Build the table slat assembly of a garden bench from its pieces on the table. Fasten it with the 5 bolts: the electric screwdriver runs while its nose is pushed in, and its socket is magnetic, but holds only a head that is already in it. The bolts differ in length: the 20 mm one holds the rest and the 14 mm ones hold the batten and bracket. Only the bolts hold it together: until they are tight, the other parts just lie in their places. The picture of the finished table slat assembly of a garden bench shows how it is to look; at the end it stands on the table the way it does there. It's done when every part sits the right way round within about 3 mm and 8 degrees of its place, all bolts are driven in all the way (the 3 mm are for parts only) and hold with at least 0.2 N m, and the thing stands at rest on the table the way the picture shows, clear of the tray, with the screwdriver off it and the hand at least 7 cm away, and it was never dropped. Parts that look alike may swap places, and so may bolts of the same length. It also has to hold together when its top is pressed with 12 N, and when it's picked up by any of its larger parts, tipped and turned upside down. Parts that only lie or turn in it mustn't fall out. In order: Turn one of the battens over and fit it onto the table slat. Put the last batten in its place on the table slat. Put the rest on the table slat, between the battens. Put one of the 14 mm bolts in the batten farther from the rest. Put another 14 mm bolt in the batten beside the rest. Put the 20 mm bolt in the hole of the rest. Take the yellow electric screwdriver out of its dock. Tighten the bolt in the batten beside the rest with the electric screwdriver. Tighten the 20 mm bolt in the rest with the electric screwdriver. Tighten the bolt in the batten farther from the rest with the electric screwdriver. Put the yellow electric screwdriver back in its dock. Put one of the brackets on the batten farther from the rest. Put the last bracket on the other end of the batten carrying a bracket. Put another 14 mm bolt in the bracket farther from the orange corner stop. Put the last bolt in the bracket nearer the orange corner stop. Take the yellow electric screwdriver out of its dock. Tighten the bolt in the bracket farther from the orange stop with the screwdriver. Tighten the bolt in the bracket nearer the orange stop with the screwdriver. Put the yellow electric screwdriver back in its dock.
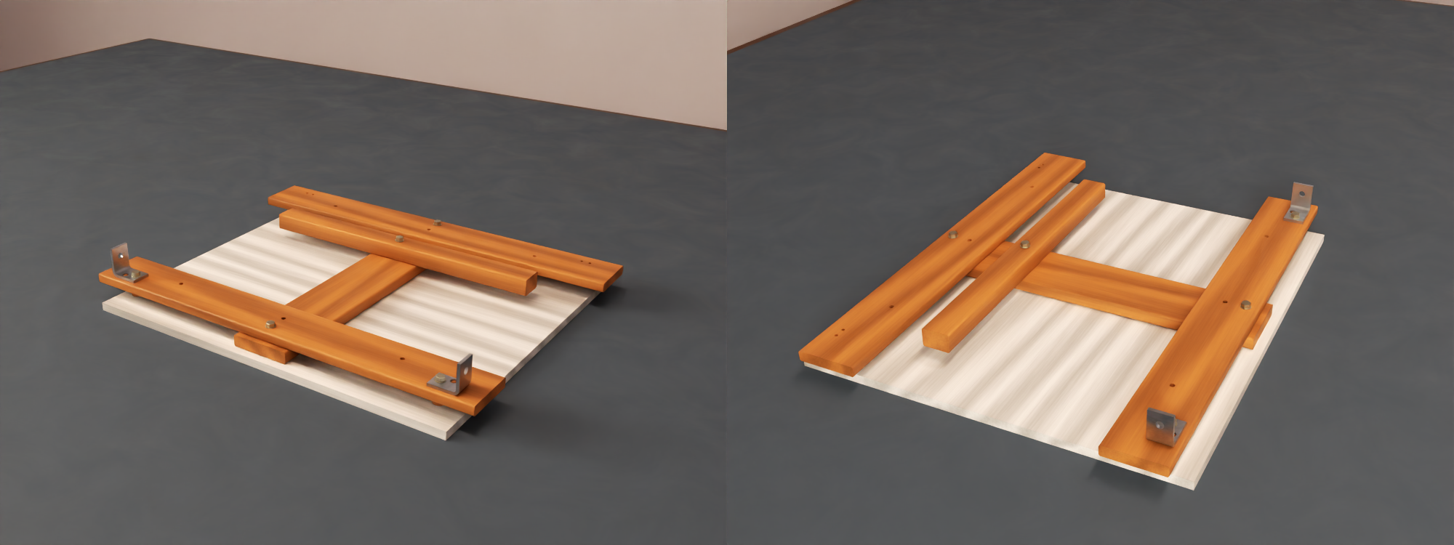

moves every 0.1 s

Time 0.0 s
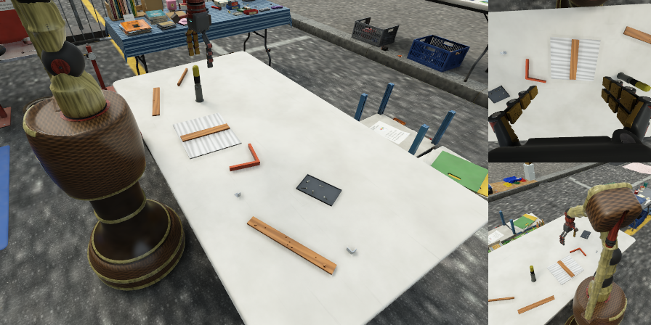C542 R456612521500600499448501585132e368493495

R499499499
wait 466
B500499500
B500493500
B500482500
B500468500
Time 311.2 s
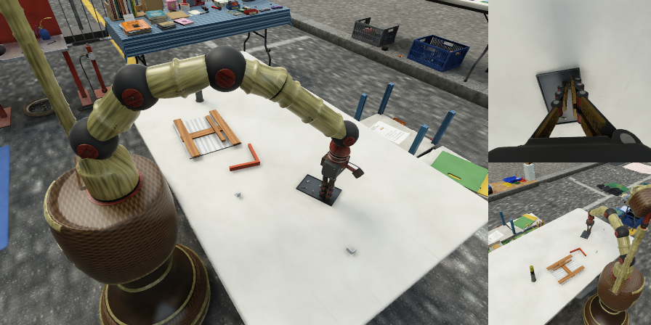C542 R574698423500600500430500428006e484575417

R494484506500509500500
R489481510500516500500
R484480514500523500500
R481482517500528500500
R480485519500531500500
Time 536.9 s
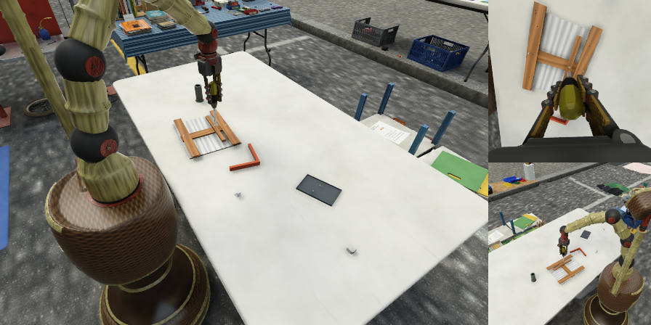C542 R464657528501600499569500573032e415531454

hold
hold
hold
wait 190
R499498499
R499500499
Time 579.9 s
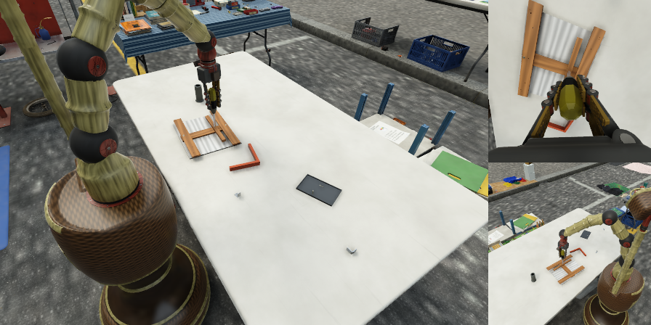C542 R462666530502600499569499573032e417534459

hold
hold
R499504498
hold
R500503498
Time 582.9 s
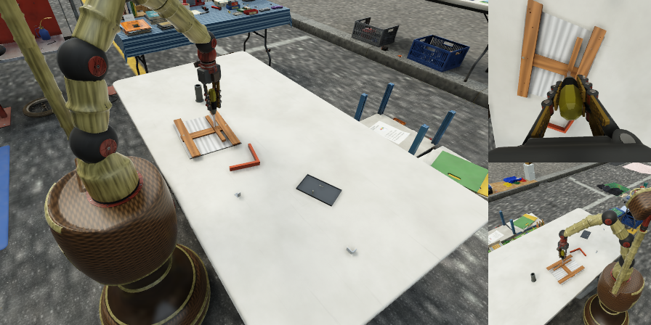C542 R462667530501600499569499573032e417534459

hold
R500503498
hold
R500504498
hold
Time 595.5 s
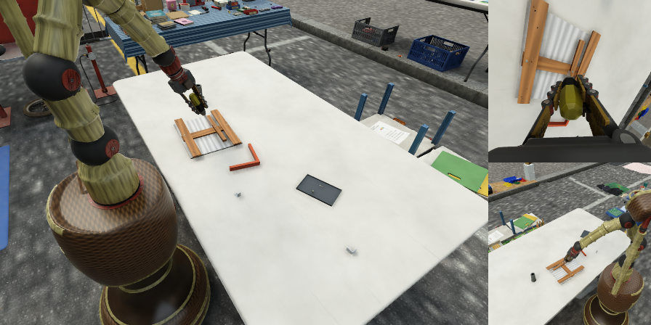C542 R446663521532593519563464569032e397529437

R466481482490502517500
R461481480489502520500
R463485482490501519500
R472493487492500515500
R483501491494500510500
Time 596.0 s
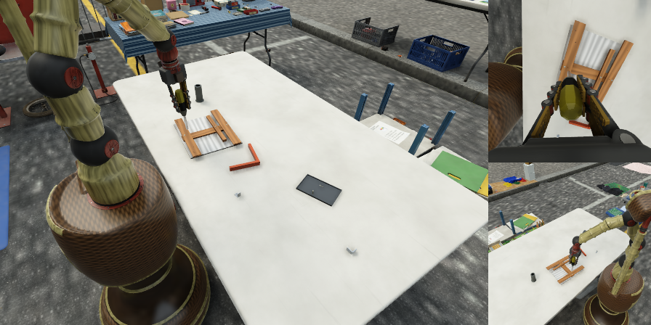C542 R430658512505600502571496571032e397525434

R492504495
R498502498
R499499498
hold
hold
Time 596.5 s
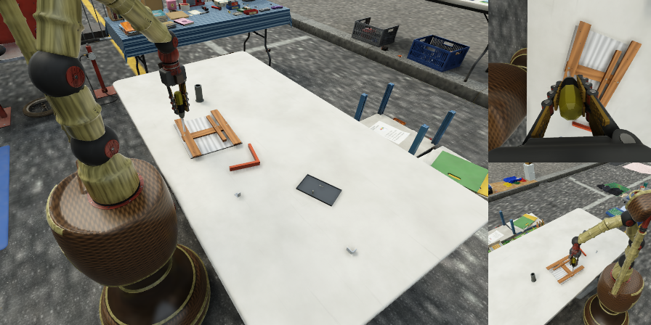C542 R429659512502600500571498571032e397525435

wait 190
R500498499
R499499499
R499500499
R498502499
R497503500
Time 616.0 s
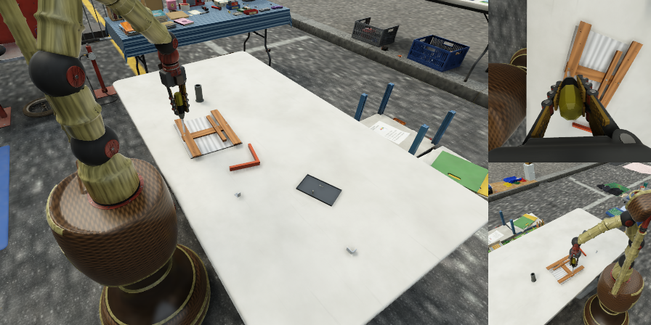C542 R429661512502600500571498571032e398525436

R497503501
R497502501
R498502500
R498502499
R499502499
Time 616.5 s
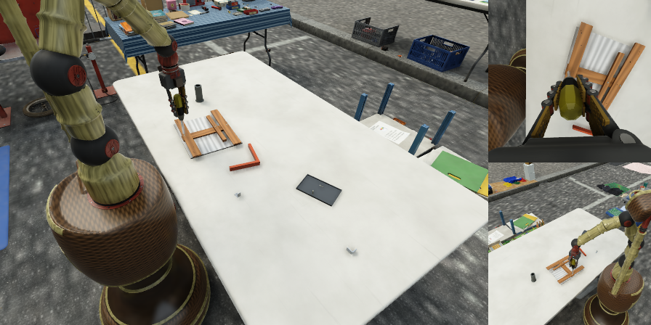C542 R428664513502600500571498571032e398526438

R499502499
R500502499
hold
hold
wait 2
R500498499
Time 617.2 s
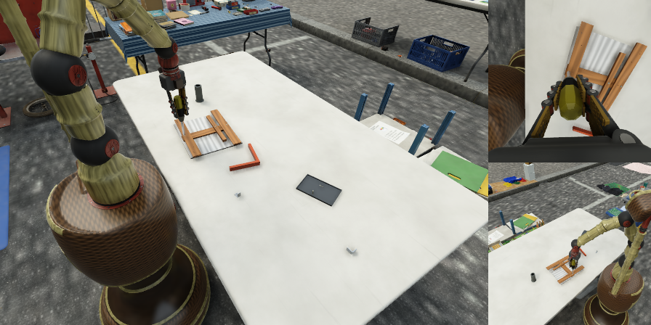C542 R428665513502600500571498571032e398527439

hold
hold
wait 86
R499500499
R499502499
R499503499
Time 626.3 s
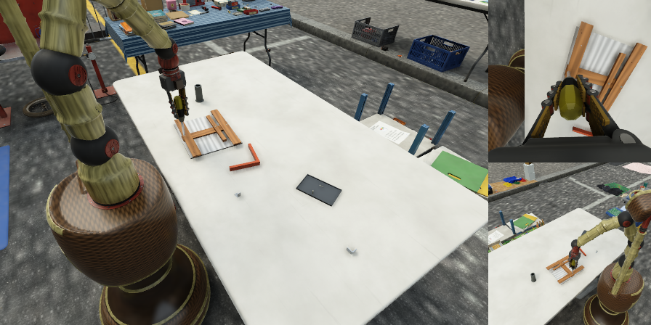C542 R428666513502600500571498571032e399527440

R500504498
hold
R500502498500500501500
hold
R499502499
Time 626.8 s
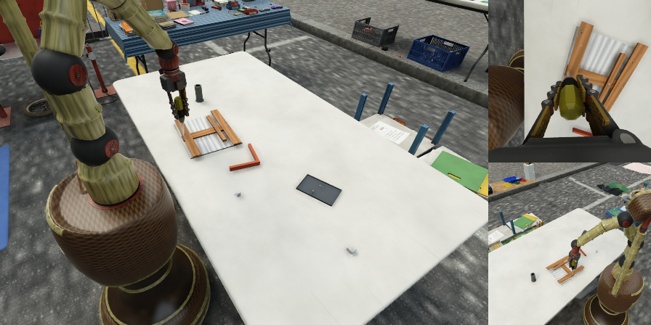C542 R428666513502600500571499570032e399527441

R499502498
R499502498
hold
R499503498
hold
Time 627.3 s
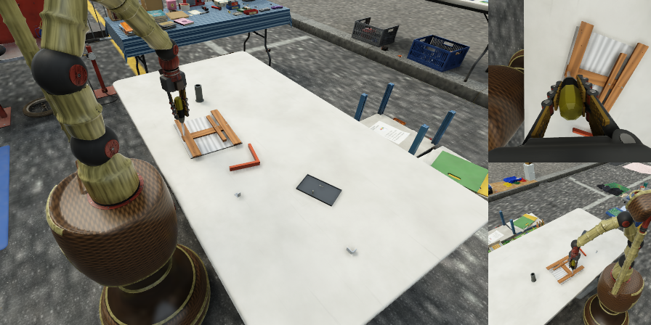C542 R428667513502600500571499571032e399527441

hold
hold
hold
R499503498
hold
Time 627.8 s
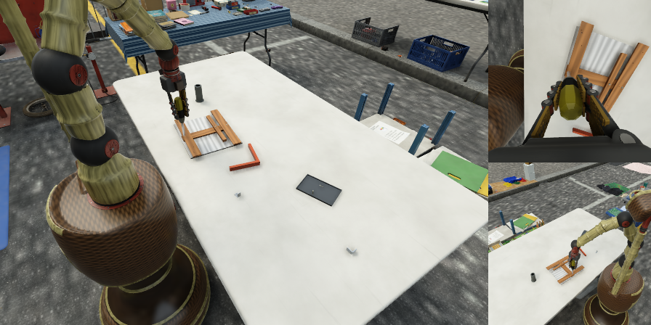C542 R428667513502600500571499571032e399527441

hold
hold
hold
R499503498
hold
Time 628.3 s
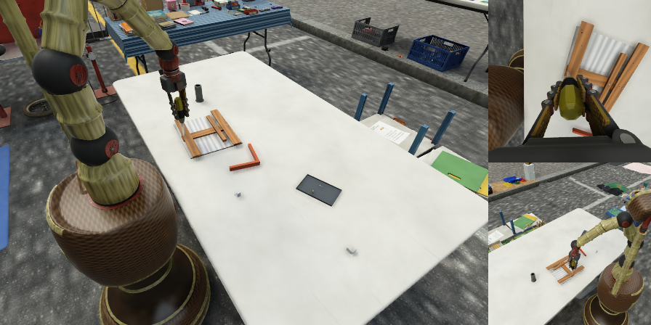C542 R428667513502600500571499571032e399527441

hold
hold
hold
R500503498
hold
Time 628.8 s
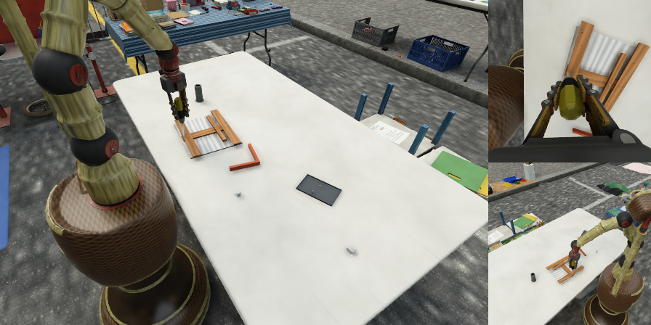C542 R428668513502600500571499571032e399528442

hold
hold
hold
hold
R499503498
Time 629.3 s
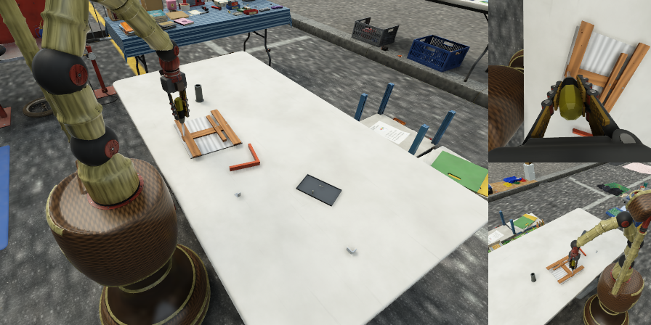C542 R428668513501600500571499571032e399528442

hold
hold
hold
hold
hold
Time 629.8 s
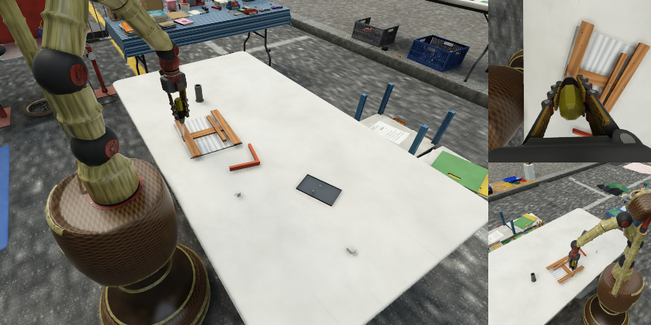C542 R428668513502600500571499571032e399528442

hold
hold
R499503498
hold
hold
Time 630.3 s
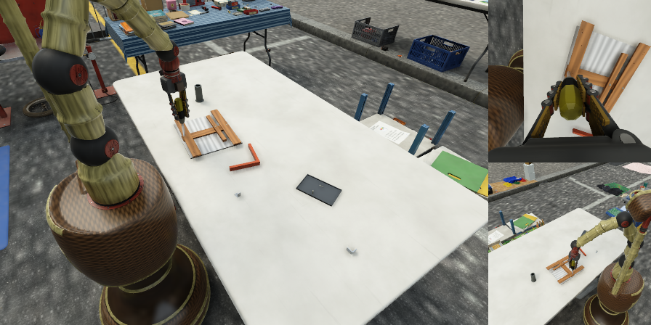C542 R428668513502600500571499571032e399528442

hold
hold
hold
R499503498
hold
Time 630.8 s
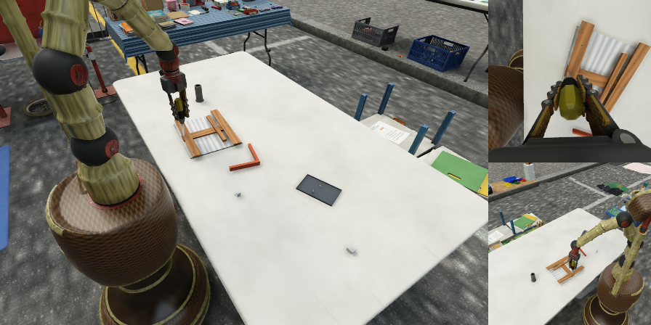C542 R428668513502600500571499571032e399528442

hold
hold
hold
hold
hold
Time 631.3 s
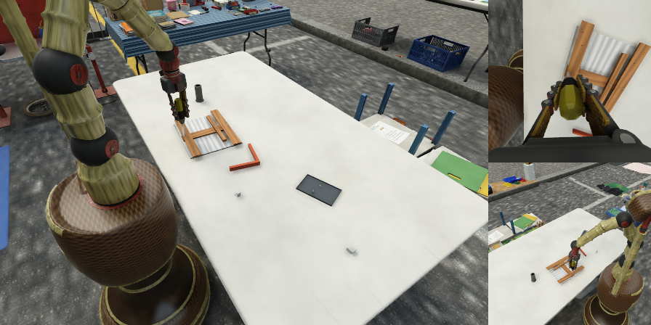C542 R428668513502600500571499571032e399528442

R499503498
hold
hold
hold
hold
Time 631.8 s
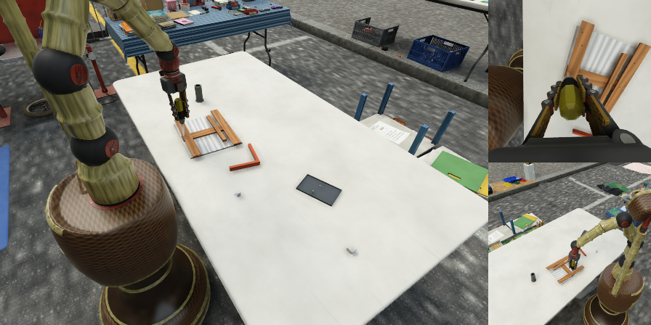C542 R428668513502600500571499571032e400528442

hold
R500503498
hold
hold
R499503498
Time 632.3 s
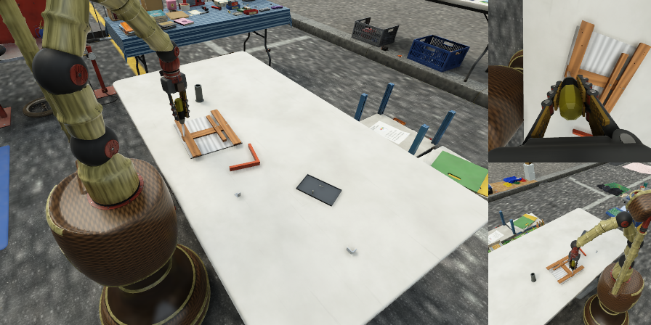C542 R428668513501600500571499571032e400528442

hold
hold
hold
Re499508498
hold
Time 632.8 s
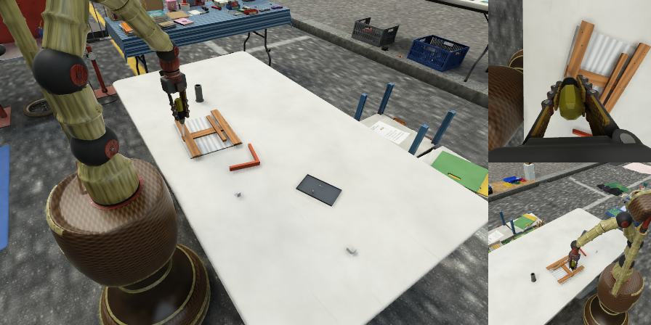C542 R428668514501600500571499571032e399529442

hold
hold
hold
hold
R499502498
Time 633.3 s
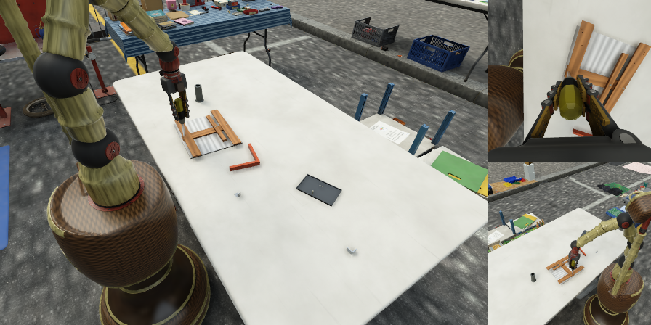C542 R428668514501600500571499571032e399529441

R499500498
R500498499500500500500
R501497501498500501500
R503498506494500503500
R504500510490499504500
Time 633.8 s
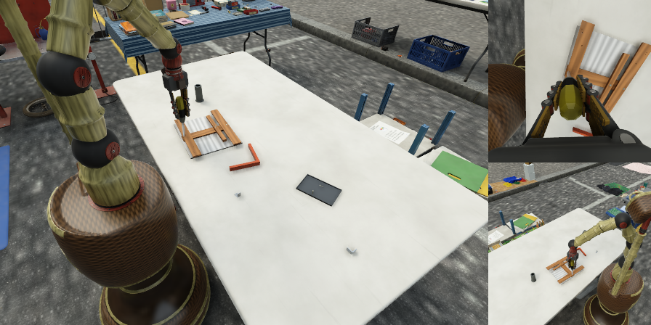C542 R429668516498600493571506570032e400530444

R504500513488499504500
R504501513489500503500
R504501512490500503500
R504502512490500504500
R504503511489500504500
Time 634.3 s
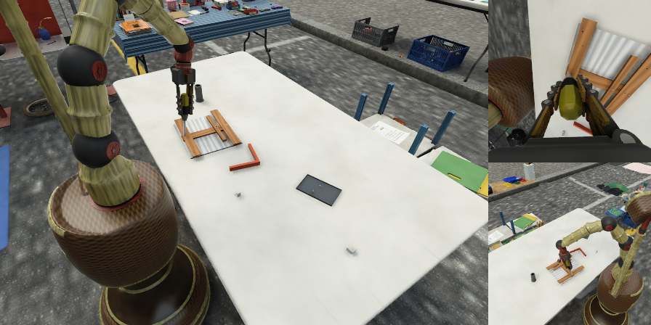C542 R431669523491595470569528567032e407539463

R504503511489500503500
R502500507493500502500
R501496502497500500500
R500492499
R499490498
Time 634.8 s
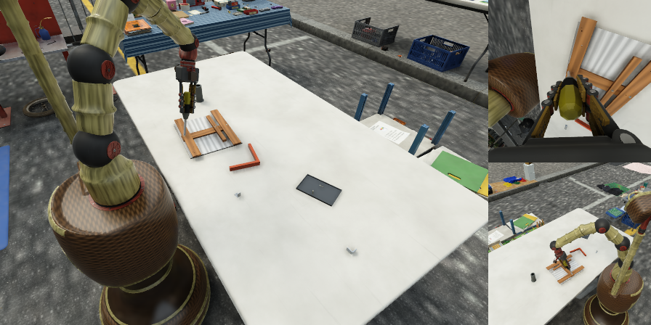C542 R432669526489591461568536563032e410544472

R500492499
hold
R500498500
hold
hold
hold
